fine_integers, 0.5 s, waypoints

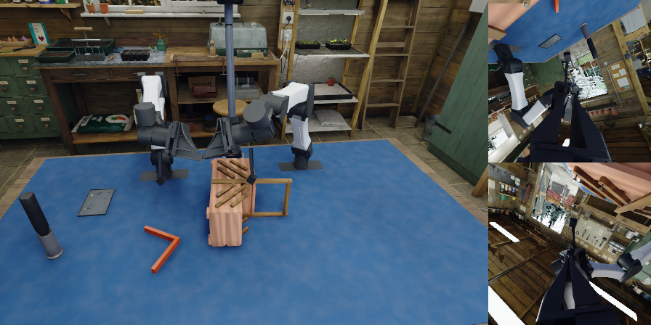R 390 -148 283, 43 90 2, -74 37 -57, 1. L 395 -122 292, -24 -92 -30, 74 -37 56, 15. Camera 1113 -134 744, -82 14 -55, 15 99 2
38952,-14759,28336,-11907,10118,4094,148,39540,-12207,29231,18439,6621,-8068,1489

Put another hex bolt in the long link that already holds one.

38977,-14775,28366,-11899,10132,4080,1648,39540,-12207,29232,18441,6653,-7990,0
